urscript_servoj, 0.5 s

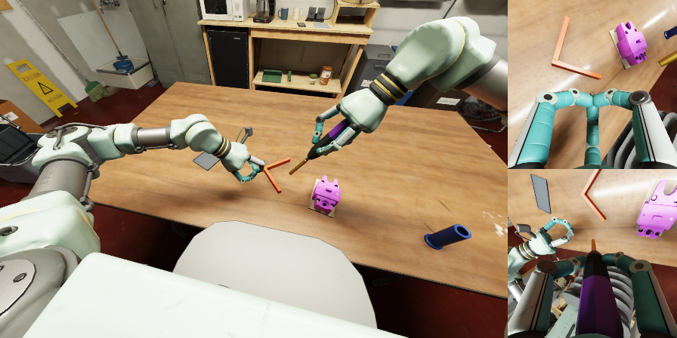R joints 97 40 -78 105 -93 96 -15, 450 -83 268, -11 48 -87, -63 -72 -31, 25, tips 0 -18 145, 20 13 146, -17 11 145. L joints 73 51 -82 122 -117 59 -39, 454 82 108, 20 -62 -76, -12 -78 61, 0, tips 0 9 131, 7 -4 131, -7 -3 131. Torso joints 298. Base. Camera 101 17 568, 61 14 -78, 22 -98 0
servoj([1.6889, 0.6998, -1.3664, 1.8270, -1.6201, 1.6811, -0.2581]) # right
rq_move(209) # right
set_thumb([0.000, -0.018, 0.145]) # right
set_index([0.020, 0.013, 0.146]) # right
set_middle([-0.017, 0.011, 0.145]) # right
servoj([1.2682, 0.8887, -1.4359, 2.1366, -2.0348, 1.0236, -0.6746]) # left
rq_move(254) # left
set_thumb([0.000, 0.009, 0.131]) # left
set_index([0.007, -0.004, 0.131]) # left
set_middle([-0.007, -0.003, 0.131]) # left
set_torso([0.298])
set_base([0.000, 0.000, 0.0000])

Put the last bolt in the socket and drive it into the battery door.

servoj([1.6637, 0.6938, -1.3671, 1.8528, -1.6349, 1.6501, -0.2231]) # right
rq_move(236) # right
set_thumb([0.003, 0.003, 0.134]) # right
set_index([-0.014, -0.007, 0.119]) # right
set_middle([0.013, -0.001, 0.125]) # right
servoj([1.2262, 0.8140, -1.4856, 2.2278, -2.2346, 0.8269, -0.9942]) # left
rq_move(255) # left
set_thumb([0.000, 0.007, 0.130]) # left
set_index([0.004, -0.002, 0.129]) # left
set_middle([-0.004, -0.003, 0.130]) # left
set_base([0.000, 0.000, 0.0001])
